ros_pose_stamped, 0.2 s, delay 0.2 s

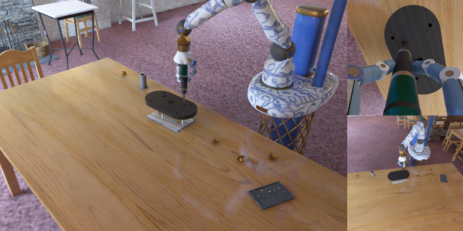R 388 -315 245, 0 1 -100, 72 -70 -1, 21, tips 0 -24 145, 16 9 145, -12 7 146. Base. Camera 1389 662 933, -58 -61 -54, -72 69 0
pose: {position: {x: 0.3879, y: -0.3149, z: 0.2450}, orientation: {x: -0.921, y: -0.390, z: -0.003, w: 0.005}}
gripper: {position: 0.0214}
thumb: {thumb_x: 0.0000, thumb_y: -0.0236, thumb_z: 0.1453}
index: {index_x: 0.0158, index_y: 0.0094, index_z: 0.1452}
middle: {middle_x: -0.0123, middle_y: 0.0068, middle_z: 0.1457}
base: {forward: 0.0000, left: 0.0000, turn_left: 0.000}

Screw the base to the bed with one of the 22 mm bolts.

pose: {position: {x: 0.3866, y: -0.3169, z: 0.2430}, orientation: {x: -0.921, y: -0.390, z: -0.004, w: 0.006}}
gripper: {position: 0.0067}
thumb: {thumb_x: 0.0020, thumb_y: 0.0083, thumb_z: 0.1264}
index: {index_x: -0.0141, index_y: -0.0196, index_z: 0.1134}
middle: {middle_x: 0.0077, middle_y: -0.0062, middle_z: 0.1318}
